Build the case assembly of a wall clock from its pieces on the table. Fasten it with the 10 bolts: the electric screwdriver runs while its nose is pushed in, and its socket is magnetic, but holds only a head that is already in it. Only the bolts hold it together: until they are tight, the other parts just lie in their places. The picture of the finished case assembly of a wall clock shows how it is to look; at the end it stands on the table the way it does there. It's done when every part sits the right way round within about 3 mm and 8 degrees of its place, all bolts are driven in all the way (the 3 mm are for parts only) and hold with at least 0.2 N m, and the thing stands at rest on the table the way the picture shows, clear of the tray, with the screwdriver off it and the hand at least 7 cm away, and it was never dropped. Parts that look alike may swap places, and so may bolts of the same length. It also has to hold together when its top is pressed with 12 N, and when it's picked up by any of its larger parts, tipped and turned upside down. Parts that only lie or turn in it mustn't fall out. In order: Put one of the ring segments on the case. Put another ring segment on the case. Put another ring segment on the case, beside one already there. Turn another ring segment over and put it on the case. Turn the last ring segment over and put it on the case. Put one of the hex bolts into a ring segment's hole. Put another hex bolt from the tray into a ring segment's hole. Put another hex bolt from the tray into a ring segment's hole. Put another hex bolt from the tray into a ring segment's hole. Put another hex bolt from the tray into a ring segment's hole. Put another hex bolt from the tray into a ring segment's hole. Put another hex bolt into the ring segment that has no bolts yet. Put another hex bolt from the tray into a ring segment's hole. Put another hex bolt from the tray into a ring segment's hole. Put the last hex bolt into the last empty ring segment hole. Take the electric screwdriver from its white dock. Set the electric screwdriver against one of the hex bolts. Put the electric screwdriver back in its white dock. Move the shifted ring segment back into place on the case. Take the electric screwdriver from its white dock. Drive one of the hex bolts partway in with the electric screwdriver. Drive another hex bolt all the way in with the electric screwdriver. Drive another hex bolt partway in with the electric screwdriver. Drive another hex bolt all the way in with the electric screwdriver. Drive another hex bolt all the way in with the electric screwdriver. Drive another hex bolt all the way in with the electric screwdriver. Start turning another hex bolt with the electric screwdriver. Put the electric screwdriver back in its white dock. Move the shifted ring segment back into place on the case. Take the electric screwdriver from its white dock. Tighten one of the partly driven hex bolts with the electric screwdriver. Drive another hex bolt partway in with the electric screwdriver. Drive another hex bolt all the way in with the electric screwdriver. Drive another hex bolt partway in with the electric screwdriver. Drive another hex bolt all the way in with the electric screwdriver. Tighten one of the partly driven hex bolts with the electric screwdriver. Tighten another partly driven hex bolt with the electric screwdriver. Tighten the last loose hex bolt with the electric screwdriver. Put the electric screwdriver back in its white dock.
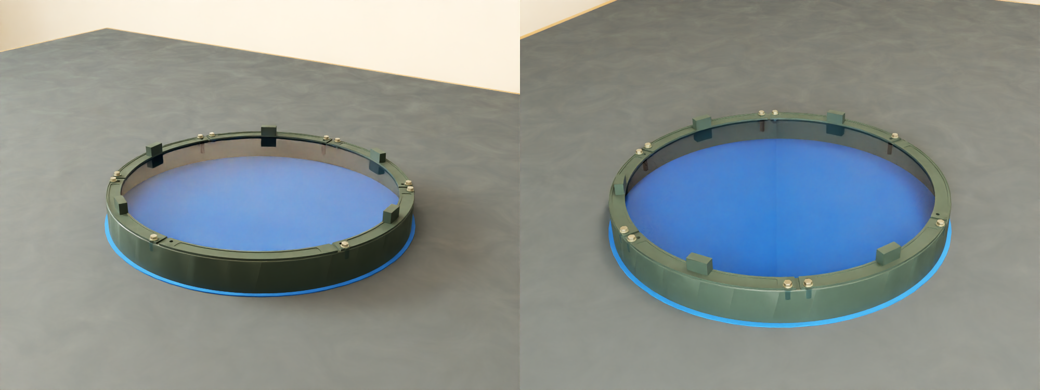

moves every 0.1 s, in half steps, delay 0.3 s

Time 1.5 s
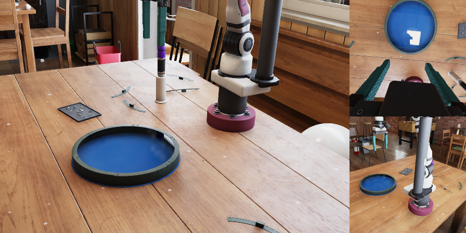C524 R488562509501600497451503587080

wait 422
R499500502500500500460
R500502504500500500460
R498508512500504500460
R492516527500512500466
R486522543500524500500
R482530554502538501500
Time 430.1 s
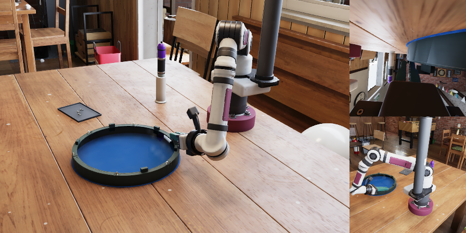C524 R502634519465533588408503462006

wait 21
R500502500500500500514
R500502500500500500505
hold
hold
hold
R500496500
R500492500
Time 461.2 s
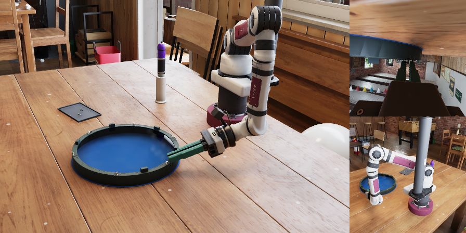C524 R497634483407533484518504402006

hold
R500498500
R500494500
R500486500496504500500
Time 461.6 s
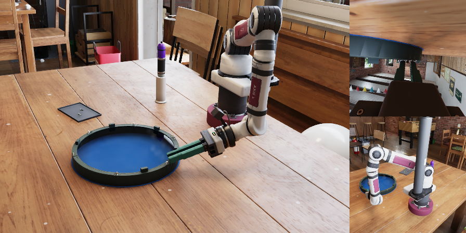C524 R497634483407533484518504402011

R498472504488512498500
R491462513479522498500
R478458529470532497500
R467464539464538499500
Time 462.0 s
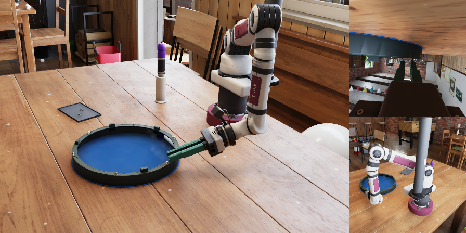C524 R497633483407533485517503402011

R464478546462542500500
R462488550459544500500
R464496551458544502500
R464500549459544505500
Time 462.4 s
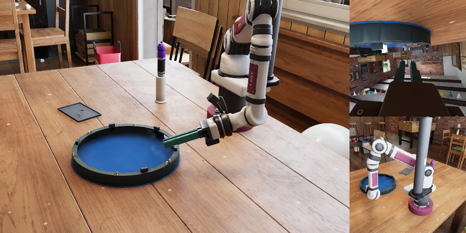C524 R493625488406533498496482402011

R465502547459544505500
R466504545459546505500
R469502545459546508500
R470500543460546510500
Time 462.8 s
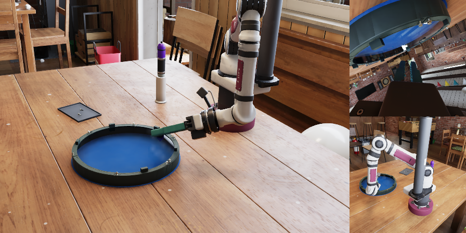C524 R485624500408535518467453418011

R471500541462546511500
R474502540461546513500
R474502540463546514500
R475502539464548517503
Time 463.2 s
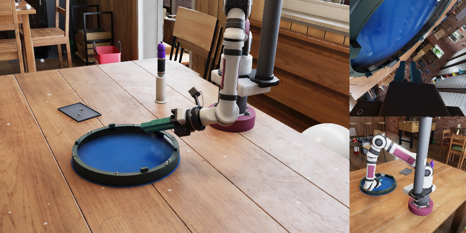C524 R478624510415538537447430452011

R476504540464548517500
R477506538465546518500
R476504537466546520500
R477500535466548520500
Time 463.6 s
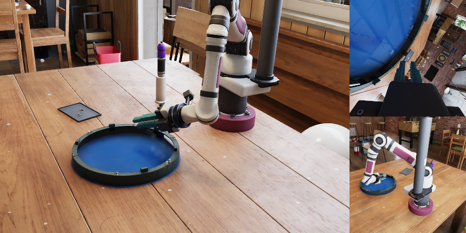C524 R473625518427543553446416493012

R477500533468548521500
R476502532470548522500
R477504533470550522500
R477504533472550523500
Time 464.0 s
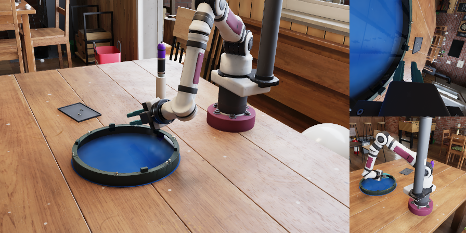C524 R468626527442549565463413533014

R479502534472550526500
R479504534474550527500
R480504532477550526500
R481504531477550526500
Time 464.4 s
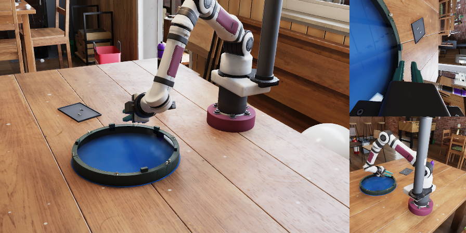C524 R463627535461557572500422562014

R479504530479550527500
R478502529480552525500
R478502529480552525500
R478504529481552526500
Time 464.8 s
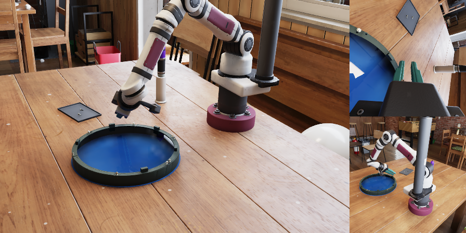C524 R459628541475563573535435568014

R476504528483554527500
R476504528483554527500
R476504528486552526500
R474504527487554525500
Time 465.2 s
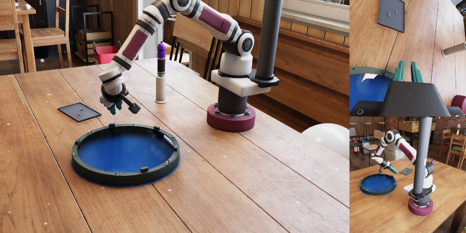C524 R454629547491571570571455555014

R474504527487554525500
R473504529486554526500
R471502528488554526500
R470502527489556524500
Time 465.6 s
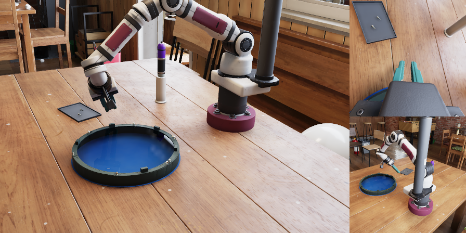C524 R449630553504578562594476524014

R471504528489556524500
R470504529489556524500
R470502529489556524500
R469502531490556522500
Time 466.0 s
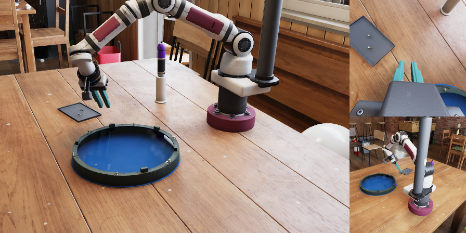C524 R443630559513585551599494484014

R468504535490556522500
R467504537490556519500
R465502536490556519500
R462504536490556519500
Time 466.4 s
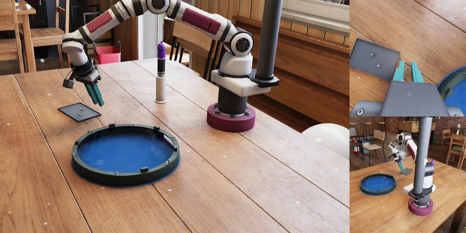C524 R436631565517591538583507444014

R459506537490554519500
R457510538490554518500
R455514542490554518500
R459524539490552518500
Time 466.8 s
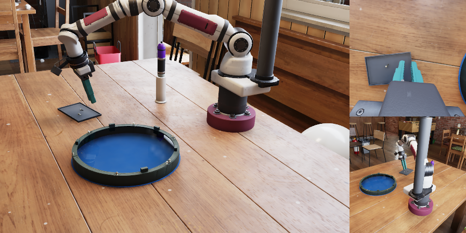C524 R429632573517596523551511415014

R467536528490546515500
R478540515492536511500
R488532505496524507500
R496522500499512506500
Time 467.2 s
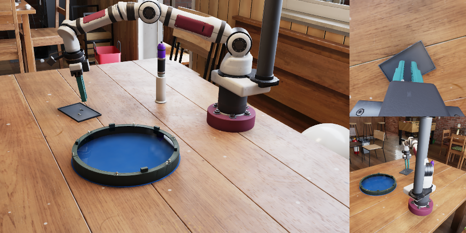C524 R420635582512599510511508401014

R498514499
hold
R500502500
hold
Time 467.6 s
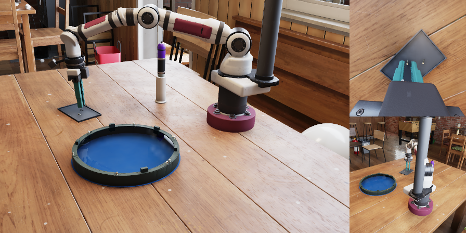C524 R417642584507600504491504400014

hold
hold
hold
hold
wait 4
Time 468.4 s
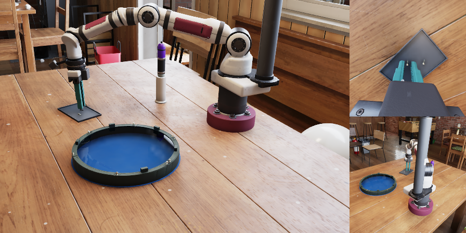C524 R417643584506600504491504400014

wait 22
R497502501
R495504502
R490510501
R486514501
R490514501
R496512500500500500500
R497508501
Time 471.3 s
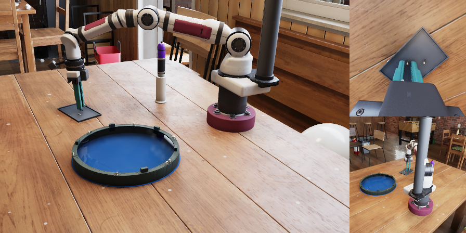C524 R416644584506600504491504400014

hold
hold
hold
R502502501500500500486
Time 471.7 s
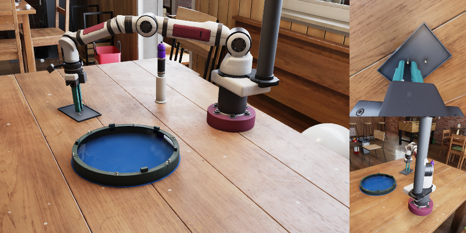C524 R414646584507600504491504400014

hold
hold
hold
hold
hold
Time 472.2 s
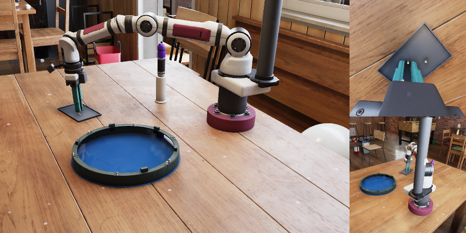C524 R415646585506600504491504400013

hold
hold
hold
hold
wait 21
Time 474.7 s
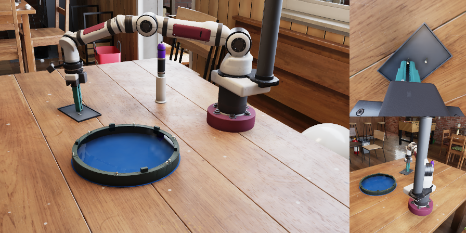C524 R415646585507600504491504400006

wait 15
R500500500
R500496500
R499484497498496499500
R503468495493490496500
R511458483485480494500
R523456465476468494500
R535460453469460495500
R537466447463456496500
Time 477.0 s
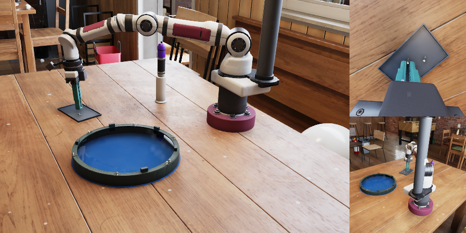C524 R415643584507600502495502400006

R536470447460454499500
R532472445458454502500
R530474444455454508500
R527476446455456512500
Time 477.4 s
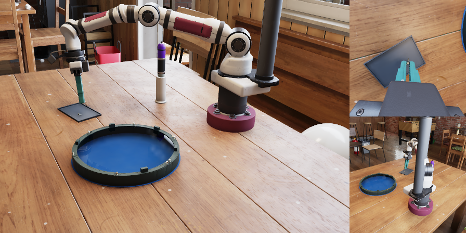C524 R421634575512598484522482404006

R524480447456458515500
R518484446456460519500
R516488445456462522500
R514490444456462526500
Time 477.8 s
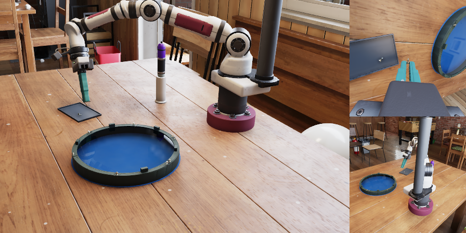C524 R427629562517590460553458427006

R510492444455464528500
R506494442456468531500
R505496441457470534500
R500498441456472535500
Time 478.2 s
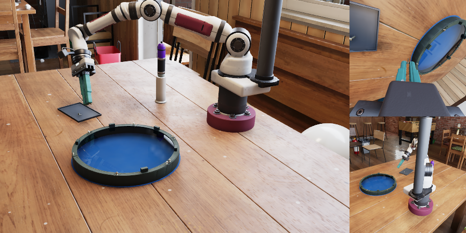C524 R430626550518577439578451461006

R497502442457474538500
R496506441459476539500
R493510442461480538500
R493520451465486536500
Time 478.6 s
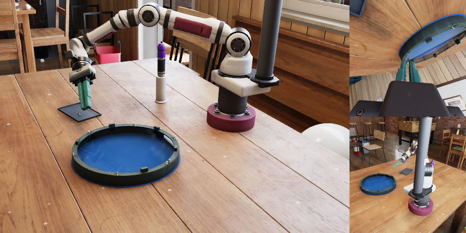C524 R431624537518559421593465495006

R494526465471492528500
R496526482482496517500
R497522494491500509500
R498514499
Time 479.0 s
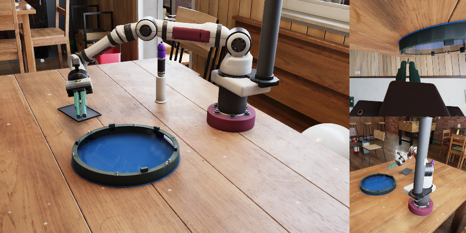C524 R430626525518540410598493516006

R500508500
R500504500502500501500
hold
hold
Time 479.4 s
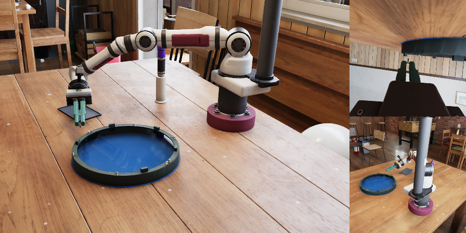C524 R430630523516533407598503518006

hold
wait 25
R504500500
R512500502
R523500503
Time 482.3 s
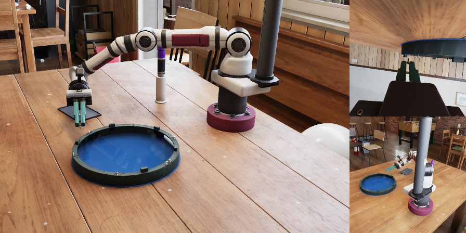C524 R430631523516534407598504518006

R532502504500498500500
R530506503
R524508502
R515508501
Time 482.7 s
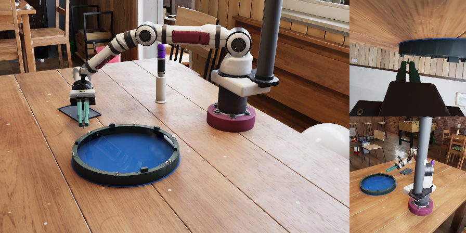C524 R433631523515533407598504517006

R509506500
R504506500
R503506499
R500504500
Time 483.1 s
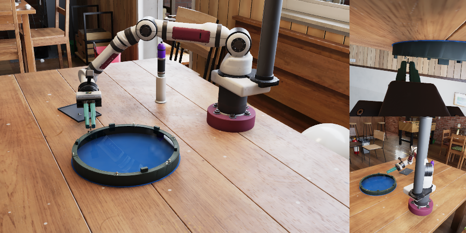C524 R438632524516533407598504518006

R498502499
hold
hold
R503500499
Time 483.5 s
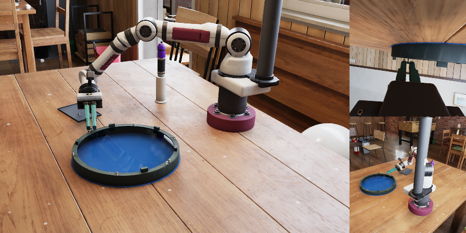C524 R438633523516533407598504519006

hold
R502502501
R501502503
R498502504
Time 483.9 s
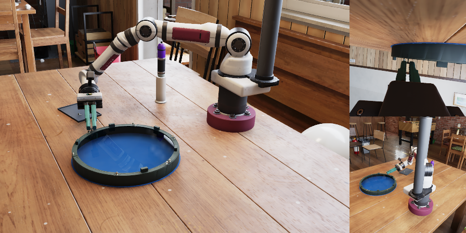C524 R438633523516533407598504518006

R497500501
hold
R499500497
hold
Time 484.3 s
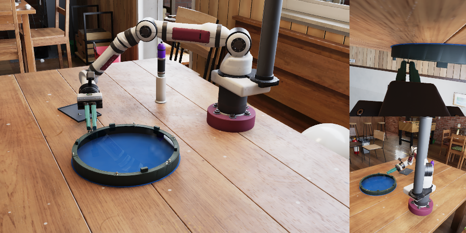C524 R438634524517533407598504519006

R501502498
hold
hold
hold
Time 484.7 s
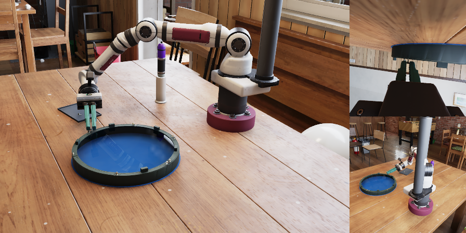C524 R438634523516533407598504519006

hold
hold
hold
hold
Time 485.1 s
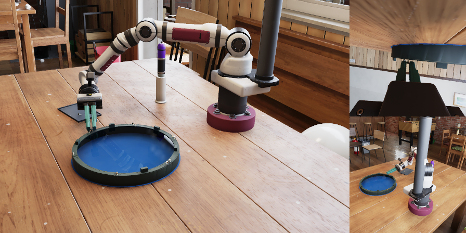C524 R438634523516533407598504519006

hold
hold
hold
hold
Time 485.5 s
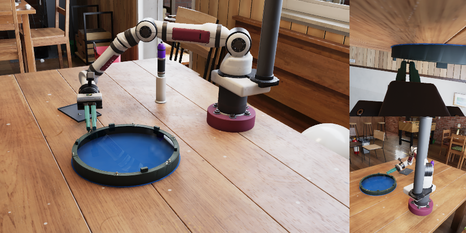C524 R438634523516533407598504519006

R500502500
R500502500500500500514
R500502500500500500505
hold
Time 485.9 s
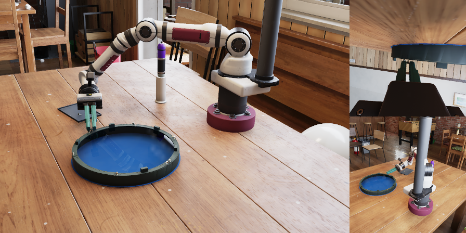C524 R438634523516533407598504519006

R500498500
R500494500
R497490505503502495500
R496484512508502489500
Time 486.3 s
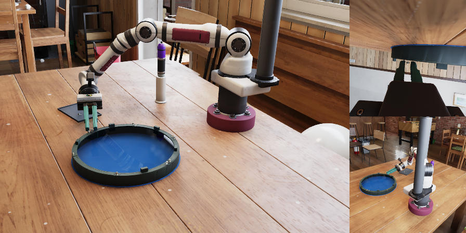C524 R438634523516533407598504519011

R491484520518504480500
R486492531526510469500
R485498537533514461500
R485502540538518459500
